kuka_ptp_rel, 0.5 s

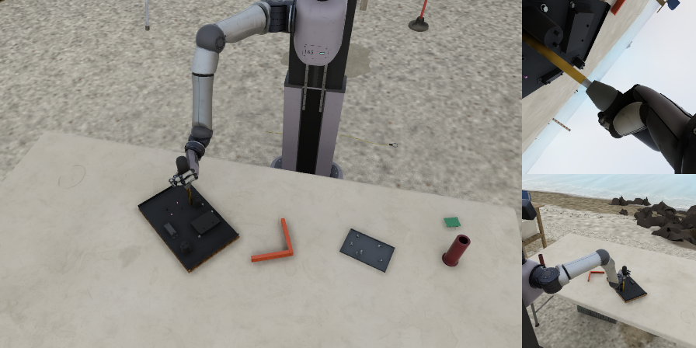R joints 104 32 3 83 -29 60 -80, 629 -363 160, 74 -63 -22, 66 75 5, 0, tips 12 32 101, 17 37 103, 5 36 101, -11 38 103. Torso joints 828. Base. Camera 1354 71 1125, -64 -14 -76, -20 98 -1

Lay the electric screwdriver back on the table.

PTP_REL {A1 4.59, A2 0.26, A3 -1.46, A4 3.58, A5 0.20, A6 -0.64, A7 -0.85}
